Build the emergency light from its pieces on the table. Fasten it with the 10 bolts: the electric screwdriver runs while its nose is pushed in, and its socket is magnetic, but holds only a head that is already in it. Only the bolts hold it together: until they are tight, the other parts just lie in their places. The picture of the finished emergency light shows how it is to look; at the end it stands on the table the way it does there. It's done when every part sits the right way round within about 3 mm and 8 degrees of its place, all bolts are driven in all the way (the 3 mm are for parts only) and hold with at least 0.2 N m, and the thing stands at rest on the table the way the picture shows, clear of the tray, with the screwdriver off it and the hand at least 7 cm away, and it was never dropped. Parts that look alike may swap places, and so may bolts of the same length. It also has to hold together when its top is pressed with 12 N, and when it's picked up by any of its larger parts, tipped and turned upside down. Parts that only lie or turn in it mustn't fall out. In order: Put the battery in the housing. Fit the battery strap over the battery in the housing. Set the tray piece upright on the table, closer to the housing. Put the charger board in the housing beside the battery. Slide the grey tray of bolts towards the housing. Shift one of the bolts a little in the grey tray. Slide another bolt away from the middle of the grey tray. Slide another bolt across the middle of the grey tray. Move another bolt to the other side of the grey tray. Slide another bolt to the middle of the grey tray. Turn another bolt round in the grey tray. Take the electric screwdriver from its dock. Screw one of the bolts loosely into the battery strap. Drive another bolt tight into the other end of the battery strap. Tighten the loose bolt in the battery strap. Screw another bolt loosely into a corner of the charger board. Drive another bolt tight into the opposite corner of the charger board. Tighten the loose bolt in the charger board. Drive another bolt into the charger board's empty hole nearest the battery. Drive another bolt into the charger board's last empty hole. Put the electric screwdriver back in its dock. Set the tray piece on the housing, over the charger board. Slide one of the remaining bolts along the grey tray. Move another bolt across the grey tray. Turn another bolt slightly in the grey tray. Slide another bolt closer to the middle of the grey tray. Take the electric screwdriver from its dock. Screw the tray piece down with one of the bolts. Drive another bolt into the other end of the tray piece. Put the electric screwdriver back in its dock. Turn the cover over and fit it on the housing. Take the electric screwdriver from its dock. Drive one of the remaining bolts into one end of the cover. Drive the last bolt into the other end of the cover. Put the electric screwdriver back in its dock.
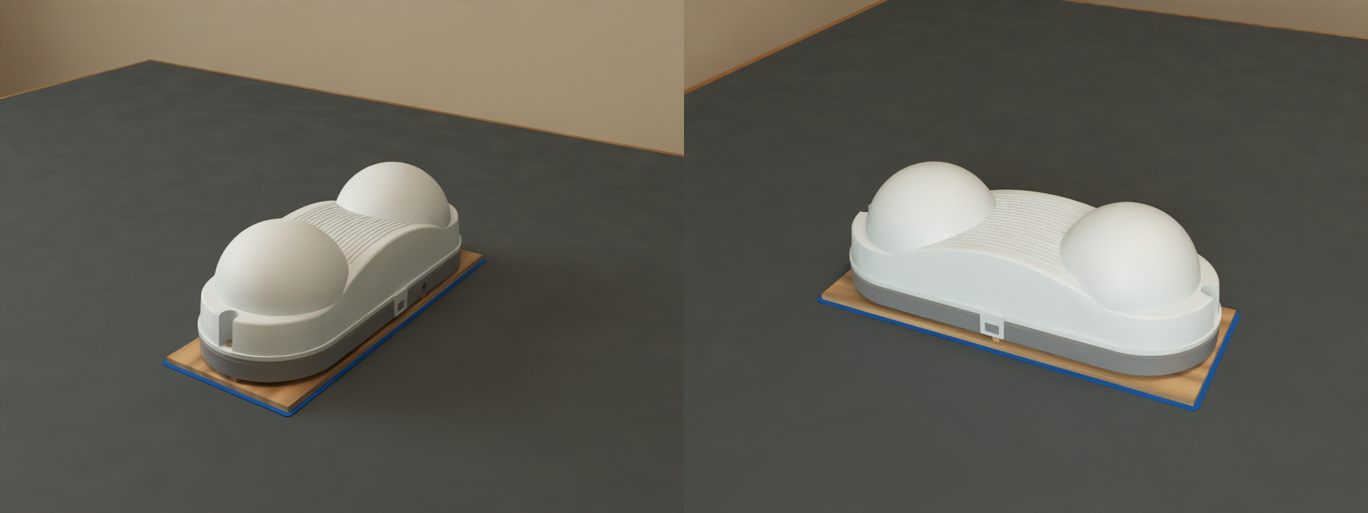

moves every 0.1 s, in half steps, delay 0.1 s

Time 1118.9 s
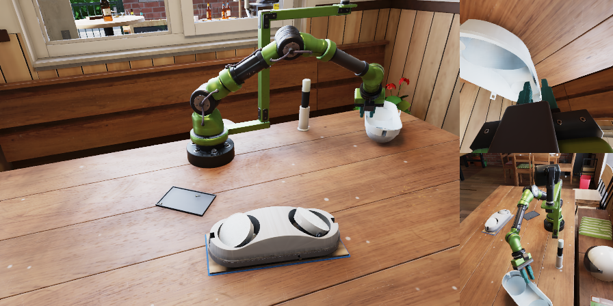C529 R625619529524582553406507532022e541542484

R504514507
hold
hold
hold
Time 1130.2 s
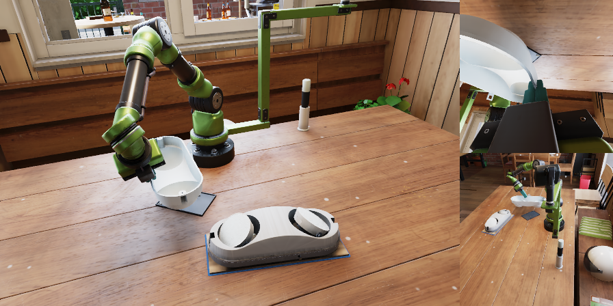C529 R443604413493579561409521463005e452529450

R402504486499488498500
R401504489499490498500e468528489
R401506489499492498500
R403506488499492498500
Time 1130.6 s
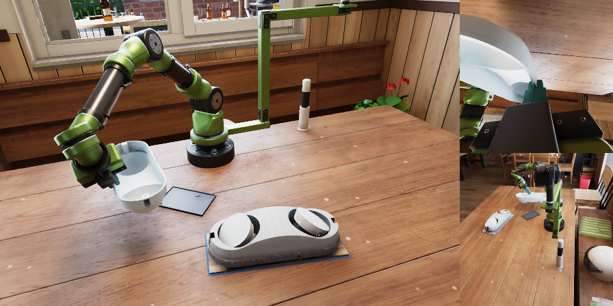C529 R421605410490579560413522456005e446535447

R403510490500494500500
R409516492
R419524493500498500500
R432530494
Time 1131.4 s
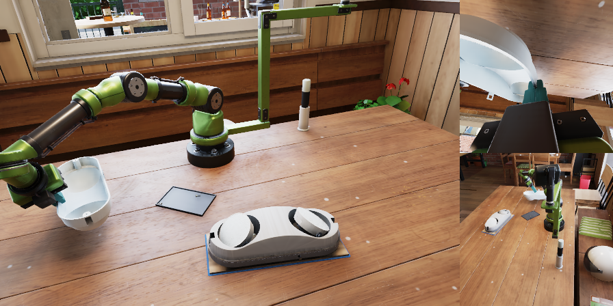C529 R389614407488580559415523452005e435556439

R499520498
hold
hold
hold
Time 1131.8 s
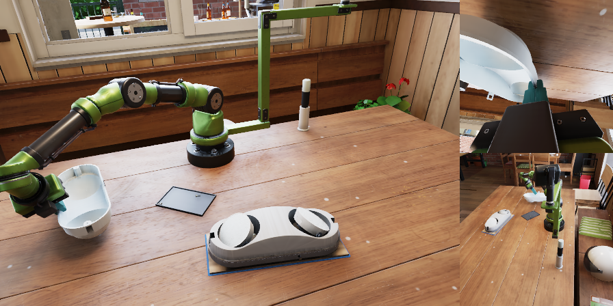C529 R388621407488580559415523452005e434559438

hold
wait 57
R501500502501498502500
R499502503501498506500
R500504504500498509500
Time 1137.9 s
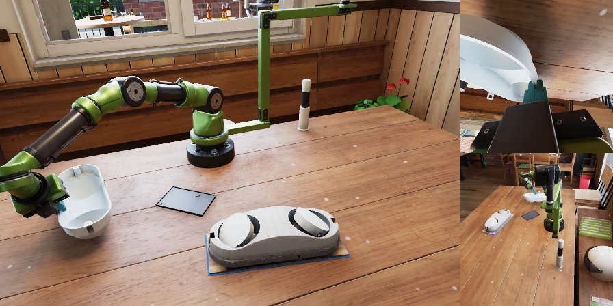C529 R388621407486579559415521451005e434558438

R501506502
R500506500
hold
hold
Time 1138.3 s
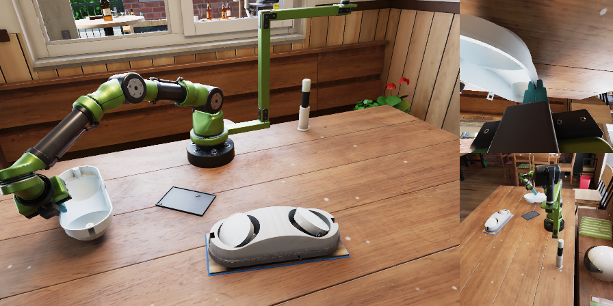C529 R388622407483579559415518450005e434556439

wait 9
R501500502500500500517
R501502502
hold
hold
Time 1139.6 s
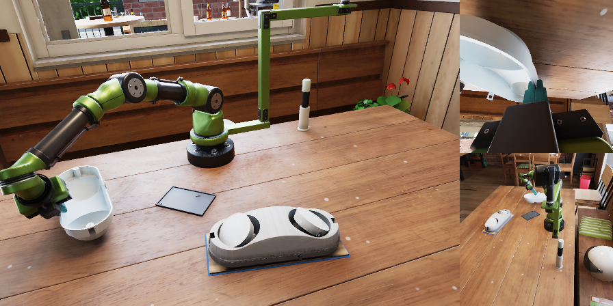C529 R388622407483579559415518450005e434556439

hold
hold
hold
hold
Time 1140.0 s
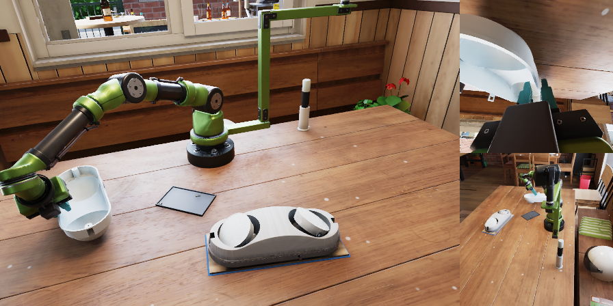C529 R388622407483579559415519450022e434556439

hold
hold
hold
hold
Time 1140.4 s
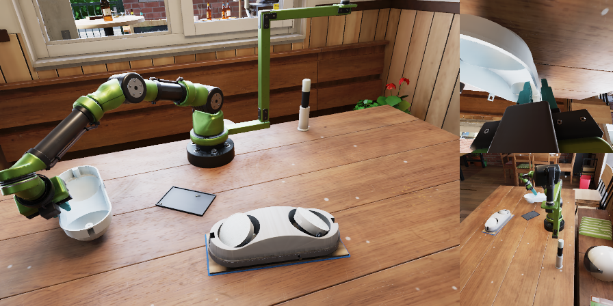C529 R388622407483579559415519450022e434556439

hold
hold
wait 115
R501496497
R505478484
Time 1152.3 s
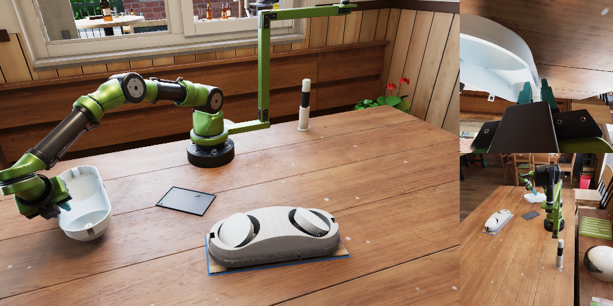C529 R388622407483579559415519450022e434556439

R511460472500500504500
R518450464502506521500
R521444461502512539490
R528450462501514551500
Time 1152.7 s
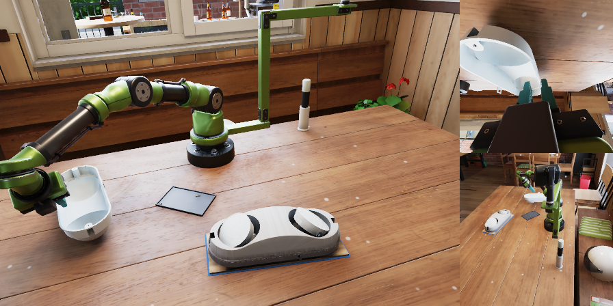C529 R391613401476576560412509453022e439557435

R531460464499516556500
R538472463496514560500
R543482461492512560500
R545490460489508559500
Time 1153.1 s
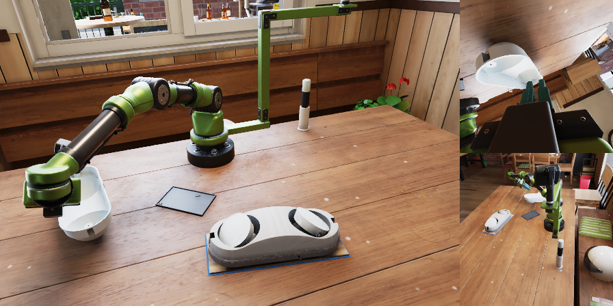C529 R399605392452562562412469463012e451557429

R545498460489506559500
R545502460485504559500
R544506458482502558500
R540516460479500557500
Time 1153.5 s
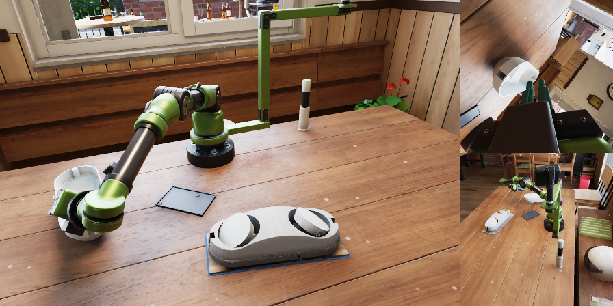C529 R408604383431542559435430473012e464562424

R539528465478498555500
R532538471476494554500
R526548476475490553500e527558491
R514552493477488547500
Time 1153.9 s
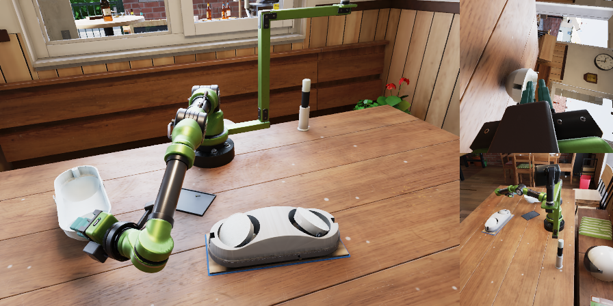C529 R416611376416518551471405487012e474575420

R503548510478488540500
R490530525486492525500
R485512532494498510500
R490502521499500503500
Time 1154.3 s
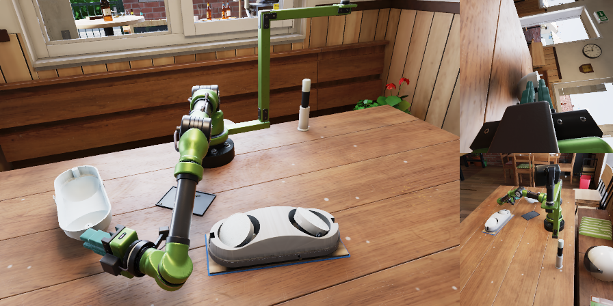C529 R416619379410502544497400498012e477578420

R497500508500500500500
hold
hold
hold
hold
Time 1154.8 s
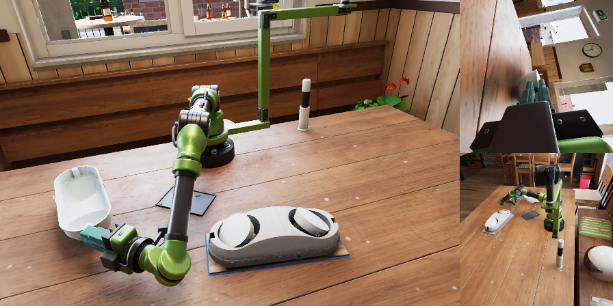C529 R415620381410502544497400498012e476575420

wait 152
R497500504
R493500508
R491500513
R492500515
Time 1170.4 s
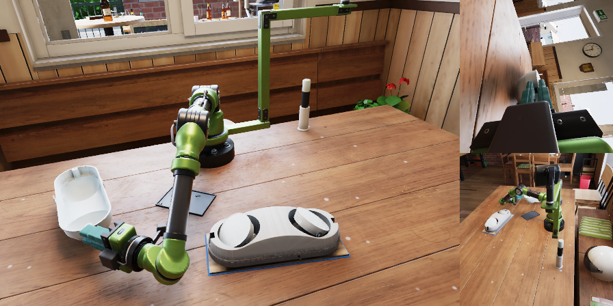C529 R414620382410502544497400498012e475574420

R493500512
hold
hold
R500500500500502500488
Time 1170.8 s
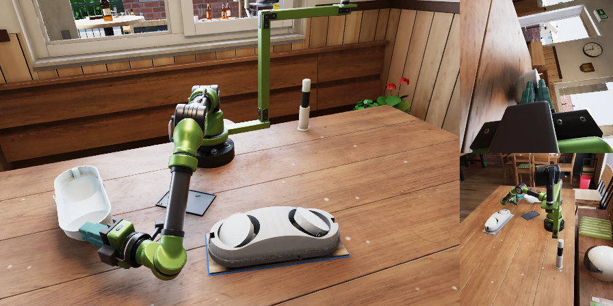C529 R413620384410502544497400498012e474571421

hold
hold
hold
hold
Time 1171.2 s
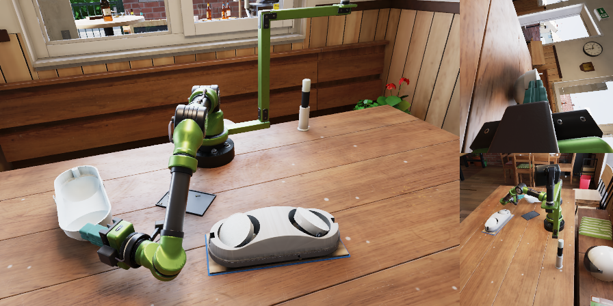C529 R413620384410502544497400499004e474572420

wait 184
R498492501497498499500
R498478505492498497500e486464507
R496466509486500494500
R494458510483502493500
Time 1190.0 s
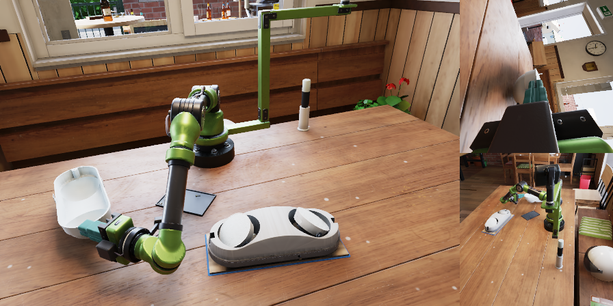C529 R413616385410506543495400503004e473568421

R495454512480502492500
R494452514479500490500
R493450517479500488500
R491448518477502489500
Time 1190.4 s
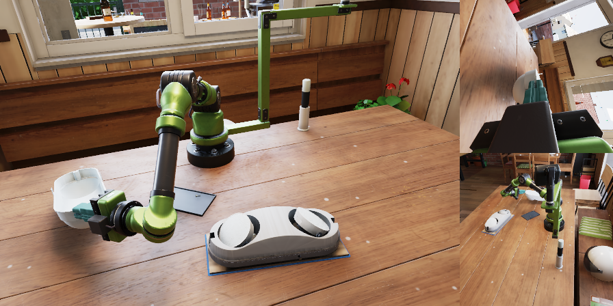C529 R411606388411519541487403519004e469553427

R490448521477502489500
R487448524477500489500
R487448527476500487500
R487448527475502486500e475438562
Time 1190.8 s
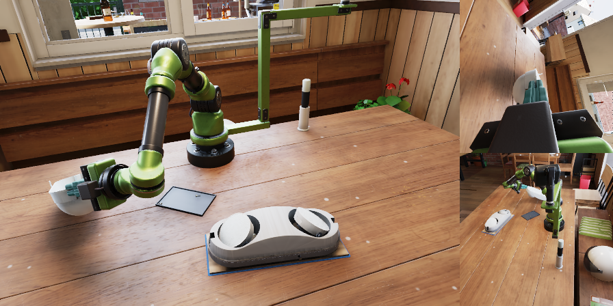C529 R409595393414535537479409537004e465537437

R486448529475502486500
R482448531473500487500
R481448534473500487500
R482448536474502484500
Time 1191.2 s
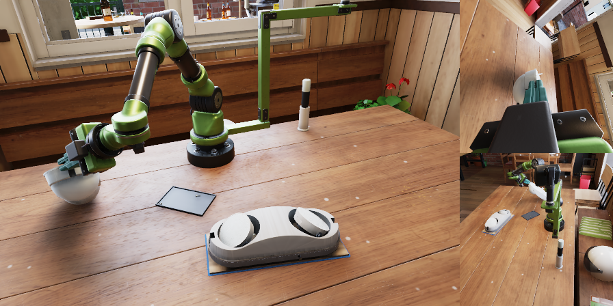C529 R406585398418549529471420552004e460524452

R480444537474500484500
R478440540472500485500
R477438543472500485500e532464578
R477438543471500486500
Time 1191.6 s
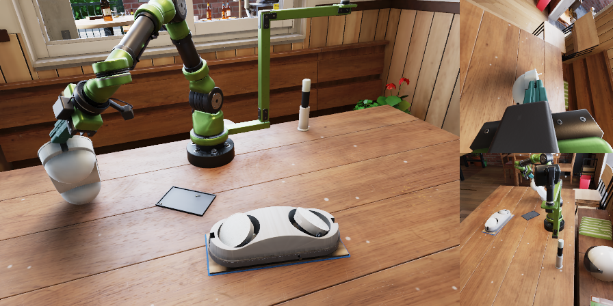C529 R400571408427566515461440570004e461514470

R484440530478500491500
R494444514491500496500
R513448496499498498500
R540448482497496499500
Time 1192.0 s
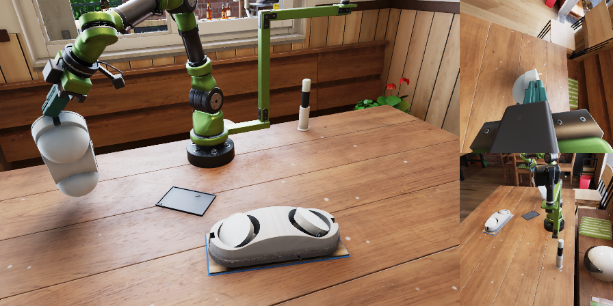C529 R398558413432573506456453577004e467509481

R566454472496490497500
R583468465495482494500
R592480461491478491500
R595486457490476489500
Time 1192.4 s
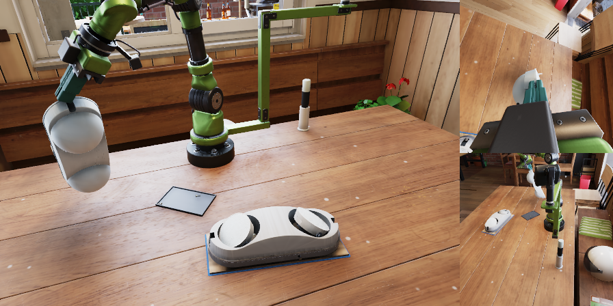C529 R414550406434575496447458574004e471509484

R595488457491476487500
R595488457491474487500
R595486457490474489500
R598486458490476489500
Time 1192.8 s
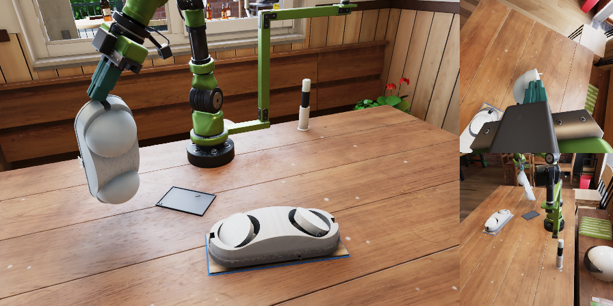C529 R435547397445580479430469564003e474508486

R597486461491476487500
R595484462493474486500
R595482466493474486500
R597480474493476486500
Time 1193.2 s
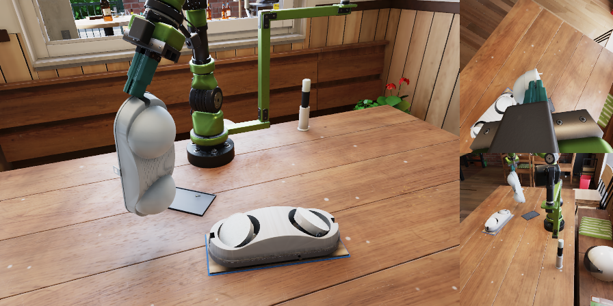C529 R456544388459584464416481551003e476508486

R599478480493476486500
R599476484493476486500
R599472489493476486500
R599470493494476487500
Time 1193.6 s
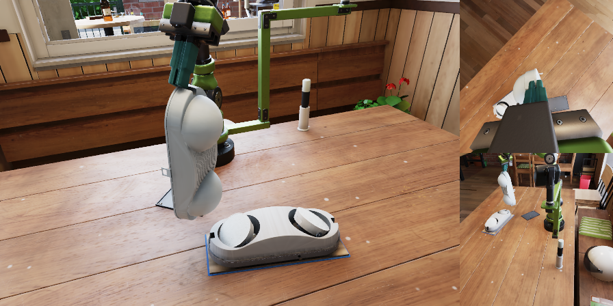C529 R478539384476585453407493536003e477508486

R600474499493476486500
R603482505495476485500
R605490508495476485500
R602498507494476483500
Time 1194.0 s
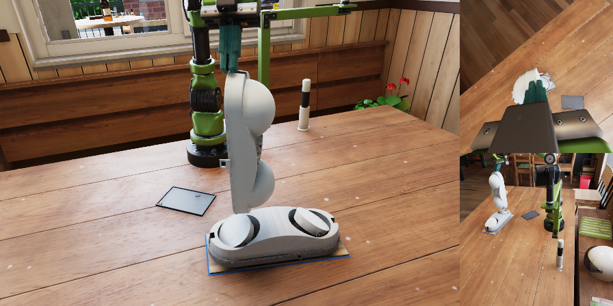C529 R501534385494585447402504518004e478508485

R604502507496476482500
R606506506496476484500
R603512505496476484500
R598518505499478485500
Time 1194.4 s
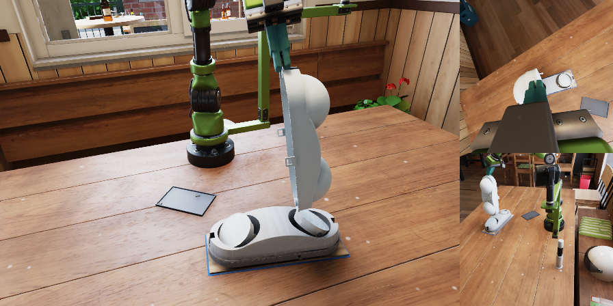C529 R524535386515582445401517500004e479508484

R588528506499484489500
R572538505498490492500
R554546505500494496500
R531548505501496497500
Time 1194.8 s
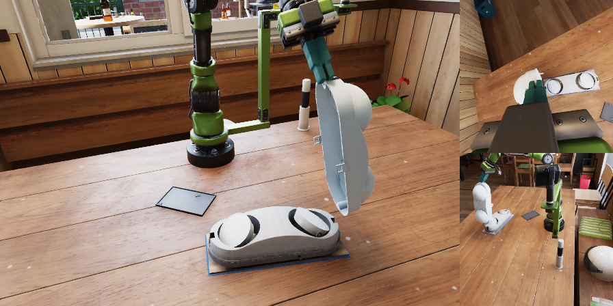C529 R542542387526580446404524489004e481509480

R517544503
R510538502
R505526502
R501510502
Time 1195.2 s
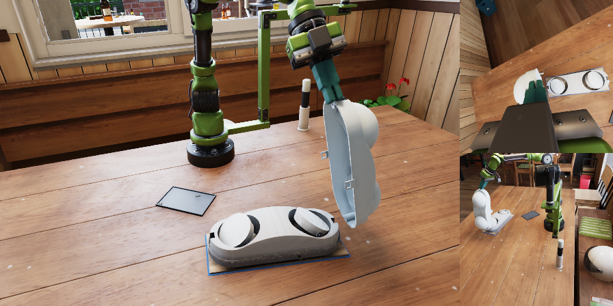C529 R546552388527580446404525488004e481509479

hold
hold
R500498500499500498500
hold
hold
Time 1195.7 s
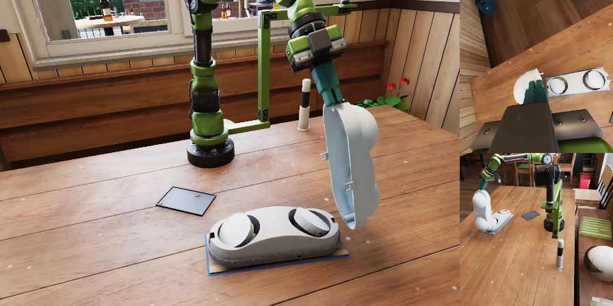C529 R546552388528580446404525488004e481509479

hold
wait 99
R502500499500500500500
R501504497501502502500
R496514497
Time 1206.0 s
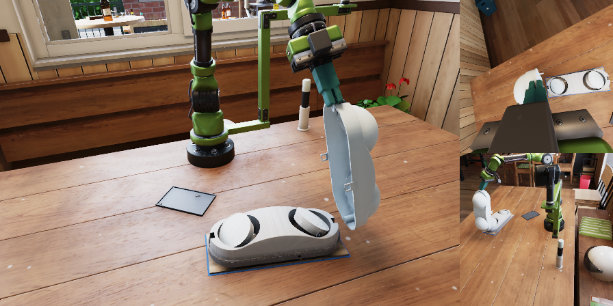C529 R546552388527580446404525488004e481509479

R487518497501500497500
R473514495501500493500
R462510495500500491500
R453512494501500488500
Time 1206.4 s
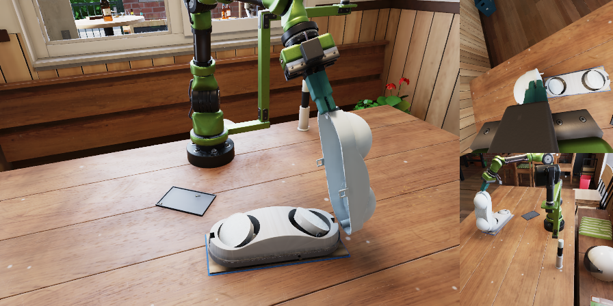C529 R542556387529579446404527489004e481509480

R444518494504500485500
R432524494505500478500
R422532492503500474500
R421536490502500472500
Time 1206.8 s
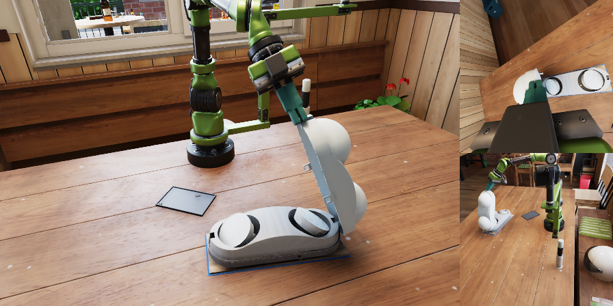C529 R531560386538577448408538489004e479508487

R424540491503500470500
R425546493505500469500
R429552493505500469500
R434556493505500469500
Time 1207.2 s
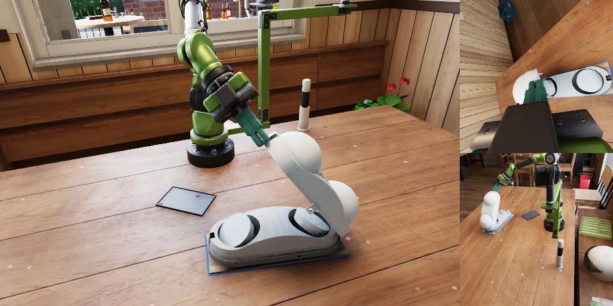C529 R512570383557565450422562491004e476508487

R437560491504500467500
R442564491502500468500
R445568494503500470500e445530434
R450572494505500469500
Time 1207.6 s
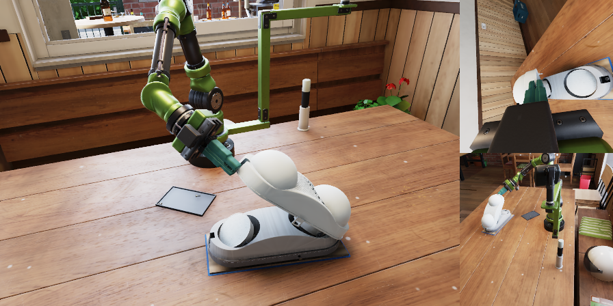C529 R498584381572550452440580493004e465511475

R455576495504500467500e442550424
R458578496504500467500
R467578496503500470500e446566426
R471574496503500474500
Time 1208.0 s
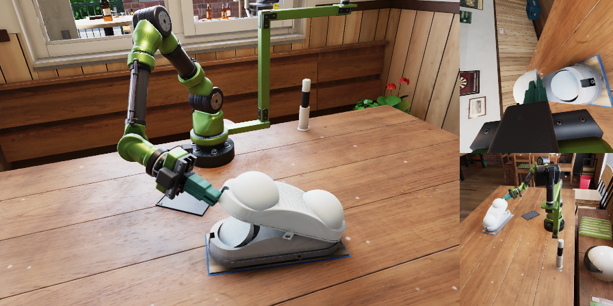C529 R488601380582532453462592496004e452522459

R479566497504500476500e457570445
R484560499503500479500e471566450
R488552499502500481500
R493540499502500486500
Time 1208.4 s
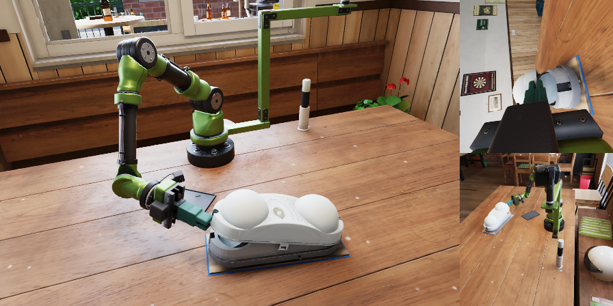C529 R484614380587518454478597497003e443537446

R496524500503500492500
R497510499
hold
R500500500500500500500
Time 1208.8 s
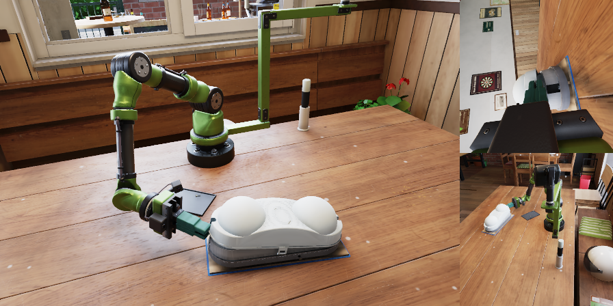C529 R483620379588512454485599499003e439545443

hold
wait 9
R500500500499500498500
hold
hold
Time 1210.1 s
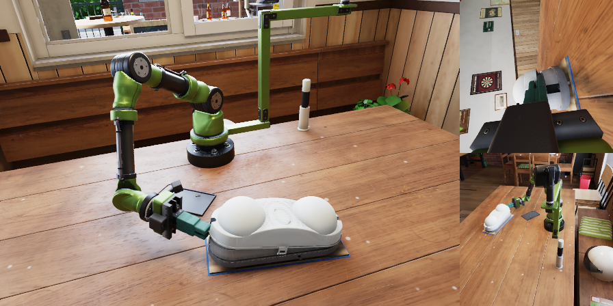C529 R483620379588512454486599498003e438545443

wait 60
R496506502502502499500
R494512501503502496500
R494514501502502495500e497516490
R496514500500500496500
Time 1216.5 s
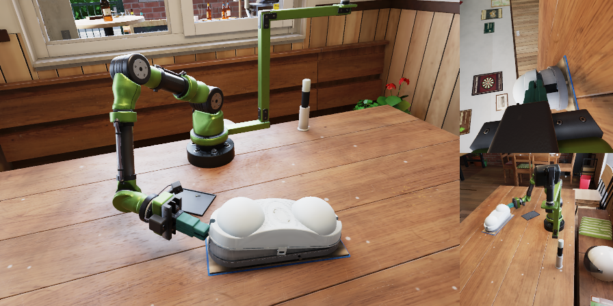C529 R482621380588511454487599499003e437546442

R497514499e505514487
R498516501
R498514501500500500500e504512489
R498514501
